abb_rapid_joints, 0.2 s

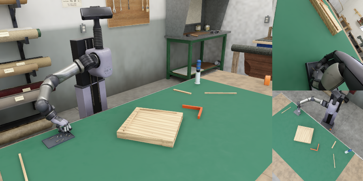R joints 131 113 50 68 -68 -70 -74, 304 -577 4, 0 0 -100, 90 44 0, 3, tips 14 28 91, 15 51 92, 5 37 62, -8 34 56. Torso joints 683. Base. Camera 1268 -1155 654, -56 74 -37, 80 59 -4
MoveAbsJ [131.4,113.2,49.6,67.9,-68.0,-69.6,-73.7], vmax, fine, tool0;
g_MoveTo 3.0;
Set_thumb [14.4,28.2,90.5];
Set_index [15.0,50.7,91.6];
Set_middle [5.5,36.9,62.0];
Set_ring [-8.3,33.7,55.7];
Set_torso [683.0];
Set_base [0.0,0.0,0.0];

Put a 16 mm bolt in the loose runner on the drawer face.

MoveAbsJ [131.4,113.2,49.3,67.8,-68.0,-69.5,-73.8], vmax, fine, tool0;
g_MoveTo 1.3;
Set_thumb [14.4,30.2,90.5];
Set_index [15.0,48.7,91.6];
Set_middle [5.4,37.0,62.1];
Set_ring [-8.3,33.7,55.8];
Set_base [0.1,0.1,0.0];
